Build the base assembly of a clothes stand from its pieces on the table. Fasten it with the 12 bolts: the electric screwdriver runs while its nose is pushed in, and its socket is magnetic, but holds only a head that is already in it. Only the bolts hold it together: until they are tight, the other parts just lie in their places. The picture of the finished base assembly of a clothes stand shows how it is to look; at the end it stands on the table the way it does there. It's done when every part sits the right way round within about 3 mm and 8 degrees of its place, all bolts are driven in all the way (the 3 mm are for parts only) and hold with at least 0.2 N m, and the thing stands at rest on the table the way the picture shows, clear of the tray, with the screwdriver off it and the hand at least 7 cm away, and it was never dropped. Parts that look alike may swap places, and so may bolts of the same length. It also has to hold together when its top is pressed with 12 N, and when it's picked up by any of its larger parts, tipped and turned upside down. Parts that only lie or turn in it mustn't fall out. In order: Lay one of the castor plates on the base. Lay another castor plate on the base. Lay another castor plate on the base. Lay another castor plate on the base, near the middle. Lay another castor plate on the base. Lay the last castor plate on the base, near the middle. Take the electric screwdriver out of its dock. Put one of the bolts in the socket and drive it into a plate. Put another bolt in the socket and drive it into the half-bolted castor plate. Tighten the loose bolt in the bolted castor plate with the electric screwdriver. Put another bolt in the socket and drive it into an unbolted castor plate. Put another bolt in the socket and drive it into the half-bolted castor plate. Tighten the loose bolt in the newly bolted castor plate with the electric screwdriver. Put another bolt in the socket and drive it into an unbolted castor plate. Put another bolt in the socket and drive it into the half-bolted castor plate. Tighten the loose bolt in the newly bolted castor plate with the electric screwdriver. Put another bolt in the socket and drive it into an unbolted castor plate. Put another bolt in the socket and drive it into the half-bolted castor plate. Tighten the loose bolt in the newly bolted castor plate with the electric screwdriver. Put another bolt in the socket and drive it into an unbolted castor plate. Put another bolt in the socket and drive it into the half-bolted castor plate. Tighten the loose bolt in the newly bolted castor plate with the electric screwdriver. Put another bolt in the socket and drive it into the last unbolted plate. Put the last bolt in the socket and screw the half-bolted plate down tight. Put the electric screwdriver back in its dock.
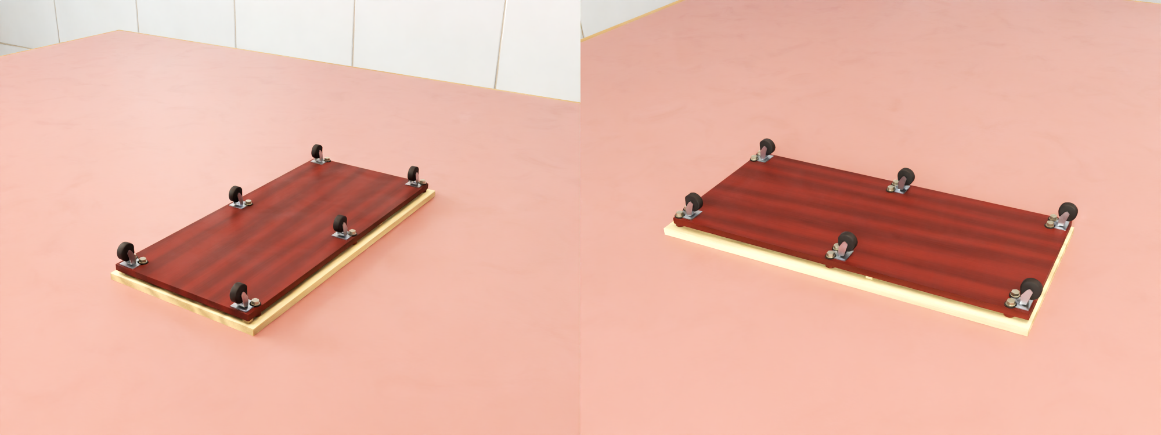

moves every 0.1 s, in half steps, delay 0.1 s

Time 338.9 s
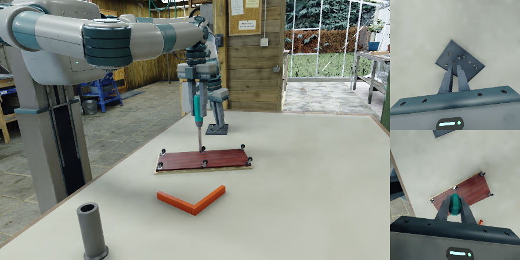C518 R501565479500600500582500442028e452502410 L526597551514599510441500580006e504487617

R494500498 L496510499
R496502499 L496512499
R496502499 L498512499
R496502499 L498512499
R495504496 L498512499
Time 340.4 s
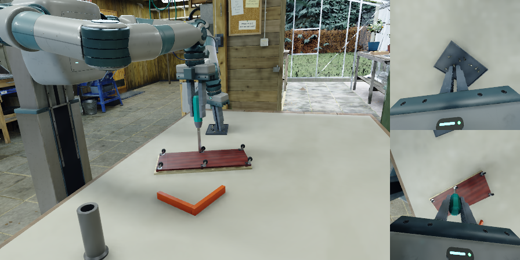C518 R501566479501600500582499442028e451503410 L525601551514598510441500580008e504491616

hold
hold
hold
L498500499500500500492
hold
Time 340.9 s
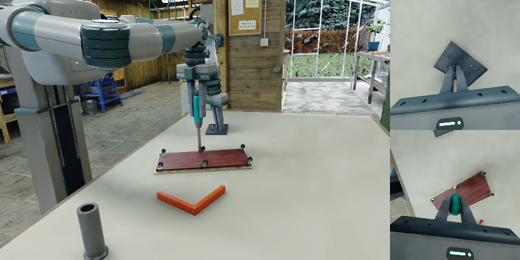C518 R501565479501600500582500442028e451502410 L525601551514598510441500580008e505491616

hold
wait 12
R498502499
hold
R501502498
R500502500
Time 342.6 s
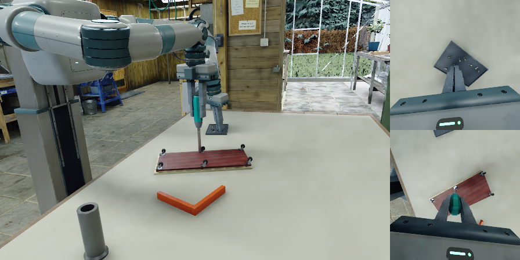C518 R501565479500600500582500442028e451503410 L525601551514598510441500580002e505491616

hold
R495502503
R494502500
R494504498
R499504496
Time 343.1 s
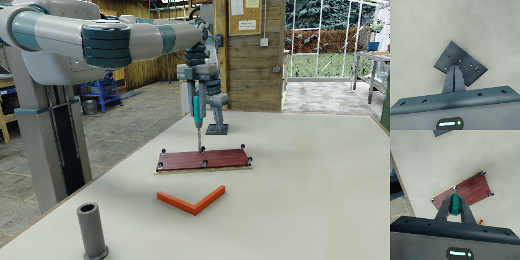C518 R501566479501600500582499442028e451503410 L525601551514598510441500580002e504491616

hold
R501502498
R500502500
R497502503
R495502503
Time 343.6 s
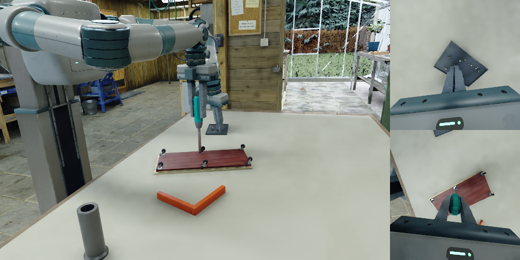C518 R501566479500600500582500442028e451503410 L525601551514598510441500580002e505491616

R494500500
R492500500
hold
R494500498
hold
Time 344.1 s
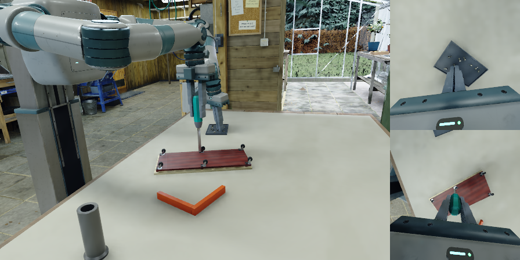C518 R501566479501600500582499442028e451503410 L525601551514598510441500580002e505491616

hold
hold
hold
hold
hold
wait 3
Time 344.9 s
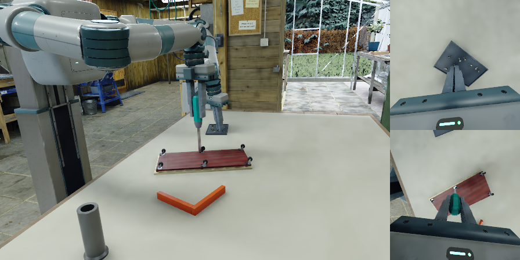C518 R501566479502600500582499442028e451503410 L525601551514598510441500580002e504491616

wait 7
L498498499
L498482499
R500500500 L496464499
R500502500 L497444489496498501500
R499504498 L497434476491496504500
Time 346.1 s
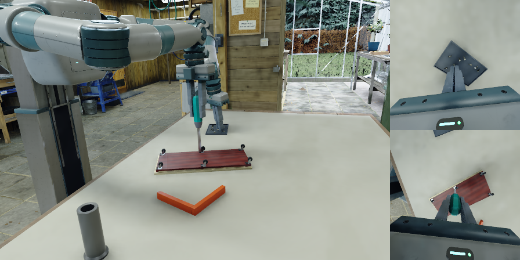C518 R501566479501600500582499442028e451503410 L525599551514598510441501580002e504489617

R498506499 L496444443478488510500e499478504
R496508499 L495456405464480517500
L493472373452472523500
R498510499 L492482356444468527500
L492484348440466533500
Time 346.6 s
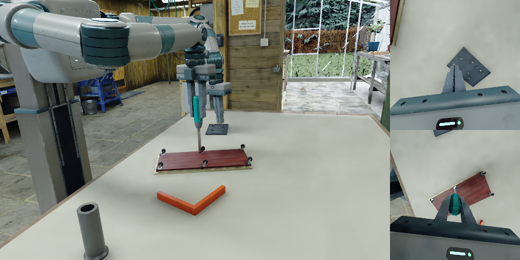C518 R501566479501600500582499442028e451502410 L525590536505600492431509572002e504488617

L494484342440466535500
R498506499499500502500 L494482342441466539500e503570474
R500504500497500503500 L492482341440468541500
R503504503496500507500 L493482346441468543500
R507504506493500510500 L492480350443470546500
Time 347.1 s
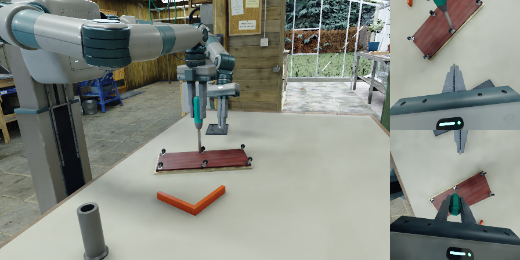C518 R501567479500600499582500443028e452503411 L523587506487588454414513550002e504502612

R508504507493502510500 L493484360450474544500
R507506506491500508500 L491492372455478539500
R503506503494500507500 L489506395468484530500
L487522417478488519500
R498506499 L486536440488494511500
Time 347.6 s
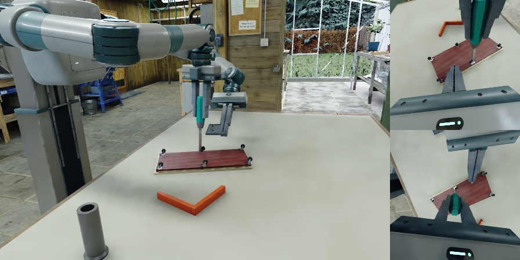C518 R503567480494600495582502442028e456502417 L522586481475565428406502534002e502520602

L486544456
L490540470
R496508499 L493534481
L498524491
L499518496
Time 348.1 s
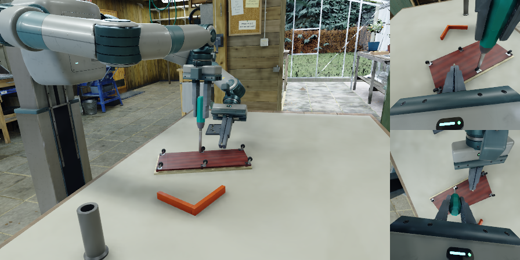C518 R503567480494600495582502442028e456502417 L521593474474562426405499532002e501527596

L499514498
R499508498 L498510499
L498510499
R496508499 L498508499
R496506499 L500510500
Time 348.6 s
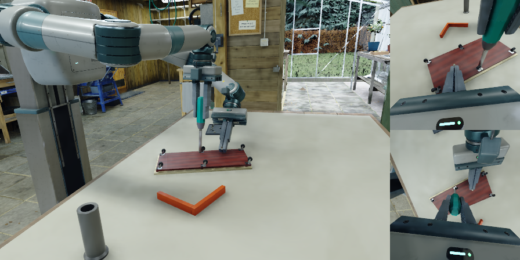C518 R503567480493600495582502442028e456502417 L521596473474562426405500532002e500528595

L500508500
hold
hold
hold
hold
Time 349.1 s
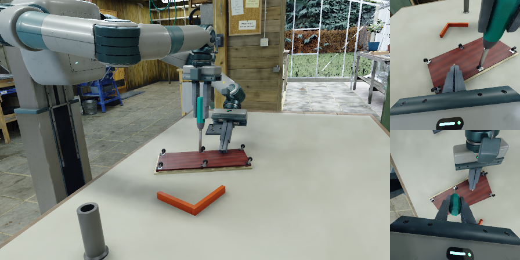C518 R503567480494600494582502442028e456502417 L521597473474561425405500532002e500529595

hold
hold
hold
hold
hold
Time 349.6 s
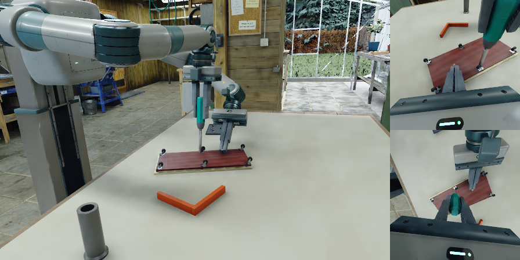C518 R503567480494600494582502443028e456502417 L521597473474561425405500532002e500529595

hold
hold
hold
hold
hold
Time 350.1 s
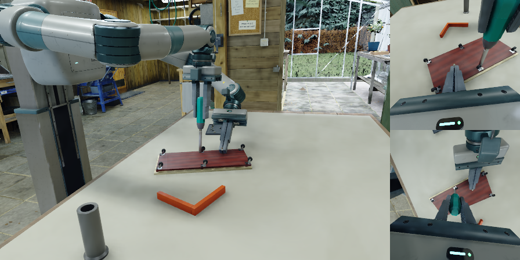C518 R503567480494600494582502442028e456502417 L521597473474561425405500532002e500529595

hold
hold
hold
hold
hold
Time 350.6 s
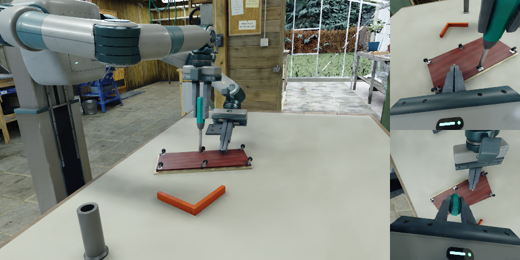C518 R503567480494600494582502442028e456502417 L521597473474561425405500532002e500529595

hold
hold
hold
hold
hold
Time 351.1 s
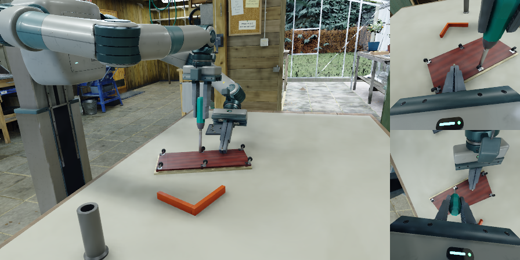C518 R503567480494600494582502442028e456502417 L521597473474561425405500532002e500529595

hold
hold
R497504497502500501500
R493500494503500497500
R492496493506502495500
